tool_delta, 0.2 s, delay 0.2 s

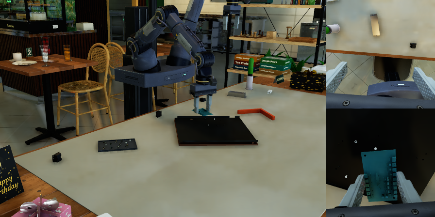R 178 465 1463, 1 100 0, -89 1 -45, 52. L 384 145 1994, -1 100 0, -67 -1 -74, 110. Base. Camera 546, 0 30 95, 100 -1 0

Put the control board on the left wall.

R509451521500501548490 L500500500 B500500500
